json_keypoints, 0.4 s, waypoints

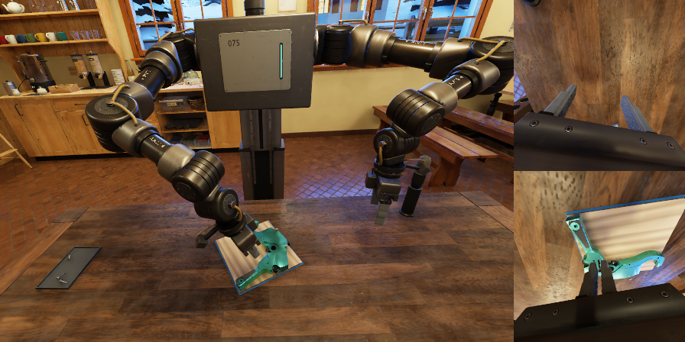R 479 -15 79, -18 33 -93, -83 -56 -3, 8. L 390 335 142, 0 -1 -100, 97 -25 0, 80. Base. Camera 913 33 572, -87 -5 -49, -3 100 -5
{"right": {"points": [500.8, -54.8, 190.3, 490.8, -7.6, 79.5, 467.4, -23.3, 78.5]}, "left": {"points": [390.1, 335.5, 261.8, 438.3, 322.2, 141.8, 341.4, 347.5, 141.9]}, "base": [0.0, 0.0, 0.000]}

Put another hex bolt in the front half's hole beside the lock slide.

{"right": {"points": [505.0, -20.5, 169.8, 486.8, 24.0, 59.4, 469.2, 14.0, 60.1]}, "left": {"points": [389.6, 335.6, 262.1, 438.1, 322.3, 142.1, 341.2, 347.6, 142.0]}}
